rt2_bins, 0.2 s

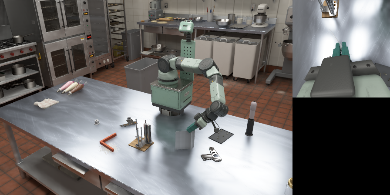R 374 346 145, 15 -67 -73, -97 -22 1, 8. Camera 1507 891 947, -72 -54 -43, -59 81 -4

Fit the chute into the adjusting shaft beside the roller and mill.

0 129 126 128 127 126 132 230
